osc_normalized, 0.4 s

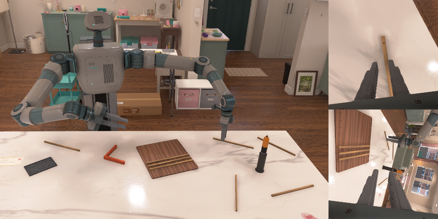R 649 38 1055, 0 91 -42, 0 42 91, 24. L 538 684 796, -5 4 -100, -74 67 6, 24. Base. Camera 1899 -186 1775, -84 29 -45, 31 95 3

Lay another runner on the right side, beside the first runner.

[0.004, -0.002, -0.002, 0.000, 0.000, 0.000, 0.63, -0.024, 0.026, -0.112, -0.033, -0.031, 0.000, 0.62, 0.000, 0.000, 0.000]
